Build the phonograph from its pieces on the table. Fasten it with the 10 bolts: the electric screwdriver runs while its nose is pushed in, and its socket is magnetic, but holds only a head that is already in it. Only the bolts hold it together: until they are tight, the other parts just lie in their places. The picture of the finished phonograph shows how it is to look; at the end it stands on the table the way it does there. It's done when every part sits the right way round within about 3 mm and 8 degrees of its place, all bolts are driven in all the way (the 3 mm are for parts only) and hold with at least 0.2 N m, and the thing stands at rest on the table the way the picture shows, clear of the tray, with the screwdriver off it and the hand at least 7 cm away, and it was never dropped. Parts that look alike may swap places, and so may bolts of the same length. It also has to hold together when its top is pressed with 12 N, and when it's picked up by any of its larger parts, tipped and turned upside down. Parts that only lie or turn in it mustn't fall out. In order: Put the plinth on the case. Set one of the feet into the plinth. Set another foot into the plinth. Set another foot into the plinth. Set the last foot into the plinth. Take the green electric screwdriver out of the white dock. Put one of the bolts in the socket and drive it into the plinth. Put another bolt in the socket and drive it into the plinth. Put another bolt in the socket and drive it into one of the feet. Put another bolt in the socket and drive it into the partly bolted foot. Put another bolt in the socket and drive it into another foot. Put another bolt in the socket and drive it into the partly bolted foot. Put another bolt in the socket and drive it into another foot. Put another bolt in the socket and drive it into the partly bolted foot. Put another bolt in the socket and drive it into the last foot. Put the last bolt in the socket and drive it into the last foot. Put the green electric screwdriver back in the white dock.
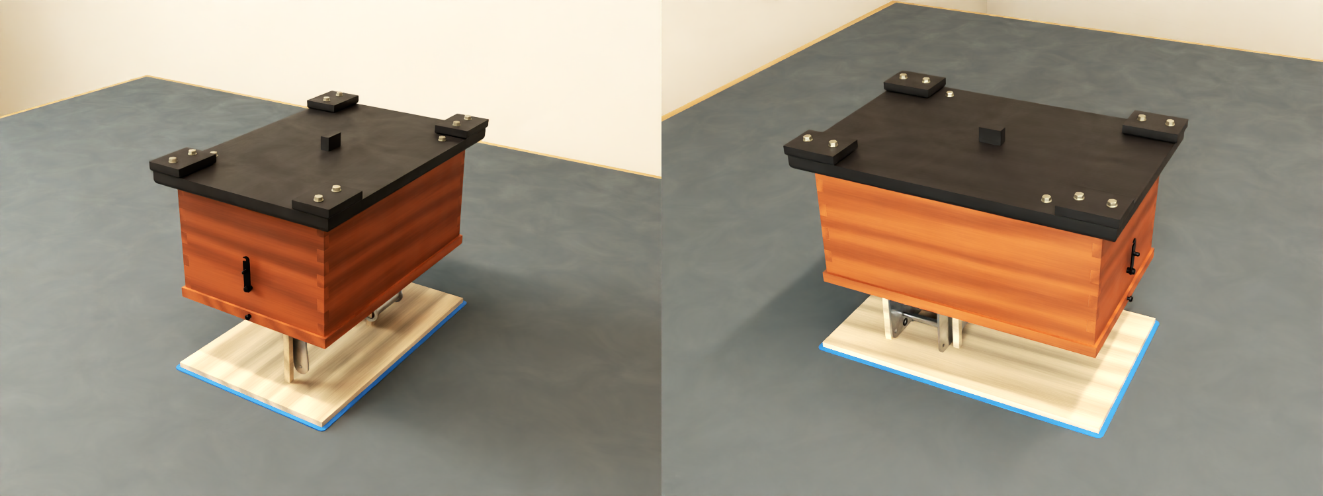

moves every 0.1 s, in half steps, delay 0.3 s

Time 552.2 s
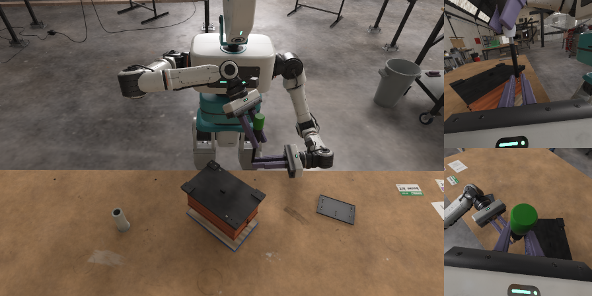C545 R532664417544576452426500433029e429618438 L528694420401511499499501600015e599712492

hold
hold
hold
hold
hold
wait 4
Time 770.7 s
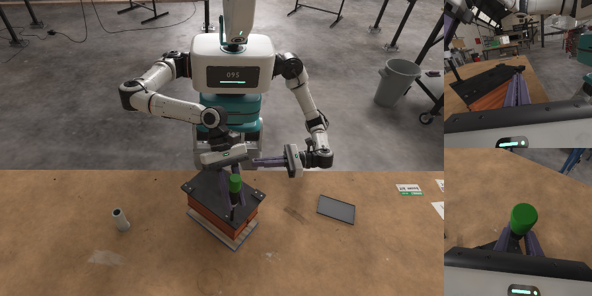C545 R510671359525575439408500462029e427629435 L528693420401510498498501600002e609707492

R502488501
R503476503
R506462513501498498500
R512458529501494498500
R517470545500492500500
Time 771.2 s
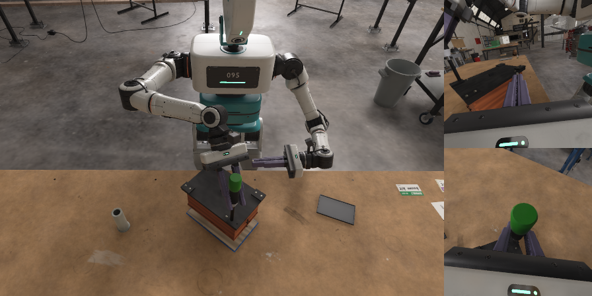C545 R510670359525576440407500462029e428629435 L528694420401510498498501600002e609707492

R527478566499488502500
R532482582499486502500
R533486593500486500500e486480510
R536490596501484498500
R537490594502482501500
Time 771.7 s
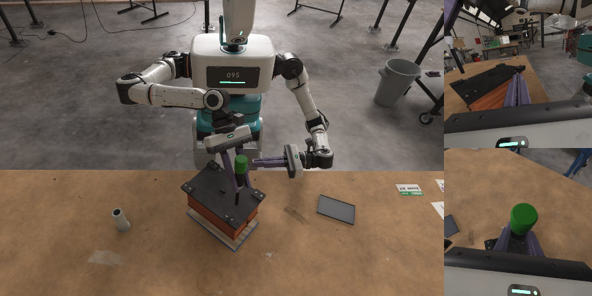C545 R515661371530575441411500455029e426624437 L528693420401510498499501600002e609707492

R538488592502482501500
R539486595502484501500
R538486592500484500500
R535492587500484500500
R531498573502486501500
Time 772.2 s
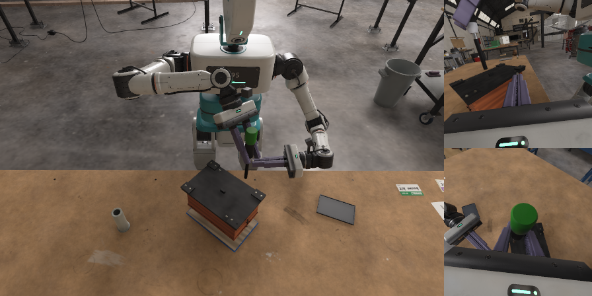C545 R524658396539575446419500442029e424620439 L528693420401510498499501600002e609707492

R525502554502490501500
R514504534
R507506517500498500500
R503504505
R499502502
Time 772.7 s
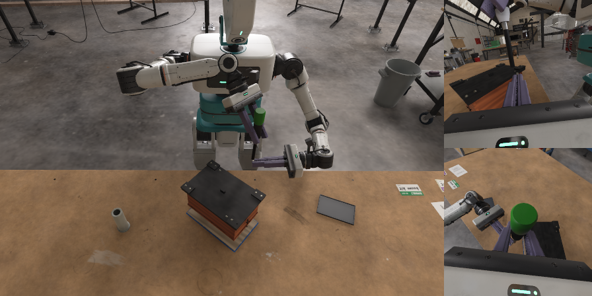C545 R532657416544576451426500433029e428616439 L528693420401510498498501600002e609707492

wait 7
R500500500
hold
hold
hold
hold
hold
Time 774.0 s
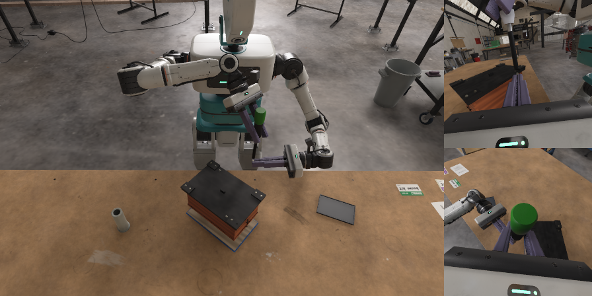C545 R533658417544575452426500433029e429616438 L528693420401510498498501600002e609707492

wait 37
R500500500
R500504500
R500508500
R500510500 L500498500
R500510500
R500510500
R500508500
R500508500
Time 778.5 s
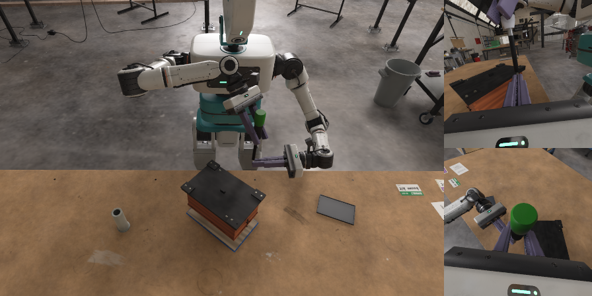C545 R533661417544576452426500433029e429617438 L528693420401510498498501600002e609707492

R500510500
R500512500
R500514500
R500514500
hold
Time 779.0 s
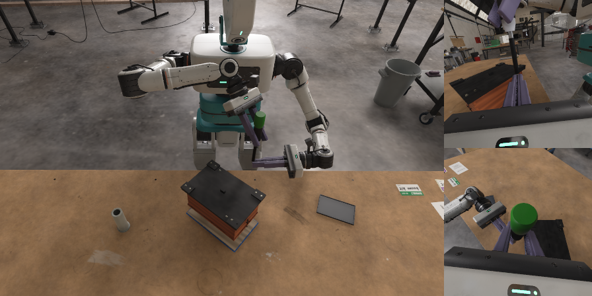C545 R533662417544576452426500433029e429618438 L528694420401511498498501600002e610707492

hold
hold
hold
hold
hold
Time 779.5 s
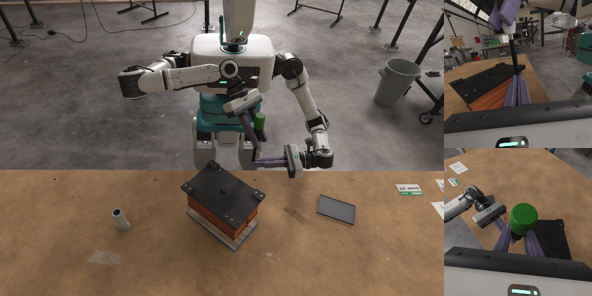C545 R533663417545575452426500433029e429619437 L528694420401511498498501600002e610706492

hold
hold
R498508499
R498510499
hold
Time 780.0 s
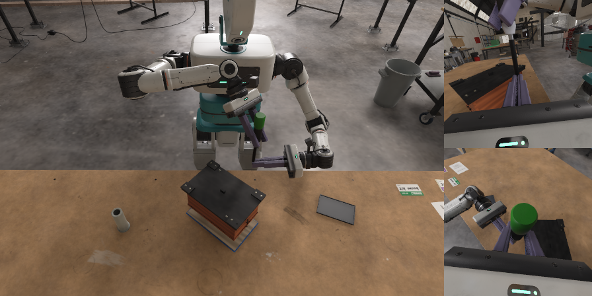C545 R533663417545575452426501433029e429619437 L528694420401511499499501600002e610707492

R496510499
hold
R498510499
L500496500499500502500
hold
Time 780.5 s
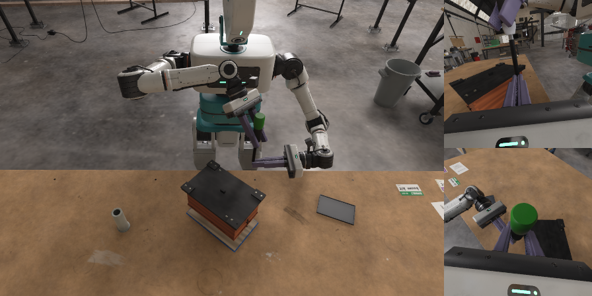C545 R533664417545575452426501432029e429619438 L528694420401511498498501600002e610707492

hold
L499494502
hold
L500496500499500502515
R498506499 L500496500499500502513
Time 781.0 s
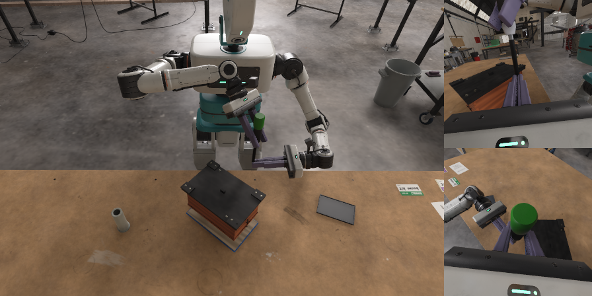C545 R533664417545575452426501433029e428619437 L528694420401511498499501600002e610707492

R498502499
R498500499
hold
hold
hold
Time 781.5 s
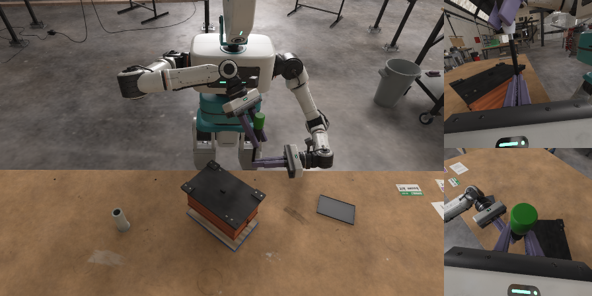C545 R532663417545575452426501433029e428619438 L528694420401511498499501600008e610706492

hold
hold
hold
hold
hold
hold
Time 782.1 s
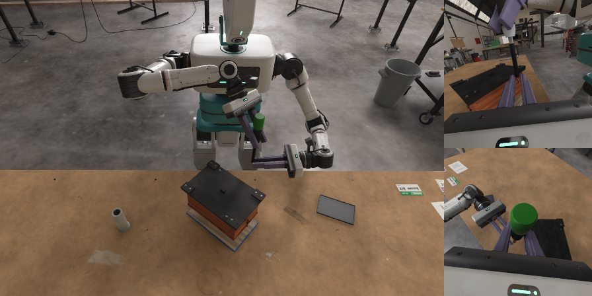C545 R532664417544576452426500433029e429619437 L528693420401511498499501600015e609707492

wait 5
L502500501
L506500500
R500494500 L513502500
R497490495 L523504499
R495486484500502500500 L532502498501498496500e510494507
R488486465500506500500 L544498495504492489500
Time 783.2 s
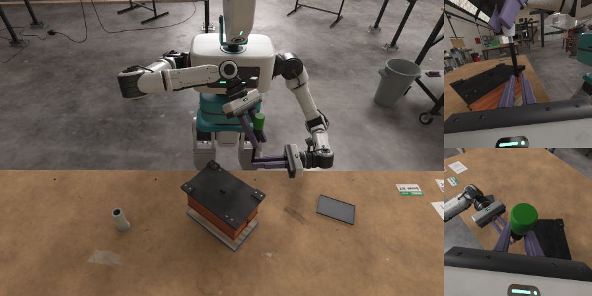C545 R532664417544575452426500433029e429619438 L528693420401511498499501600015e610706492

R482488446500510500500 L552492494505486477500
R475494427500512500500 L558488489507480465500
R473496414500514500500 L562484484510474457500
R471496407500516500500 L565480481512470451500
R470496404498516499500 L567476482512468449500
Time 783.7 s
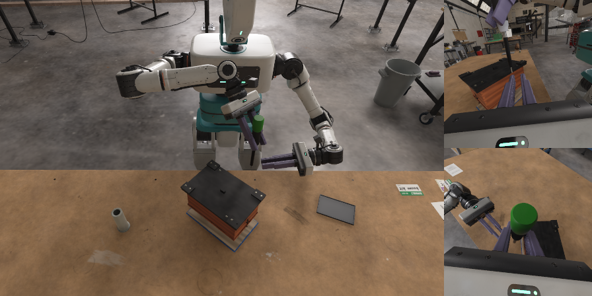C545 R530661409542576450423500436029e427619438 L538693419402520493493499600015e616703495

R471496402498514499500 L569478480510466449500e555416480
R469496402498514499500 L569478480508464448500
R470496404498516499500 L571476481508462450500
R471496409498516499500 L573472484508462450500
R473500416498514499500 L574472484505462451500
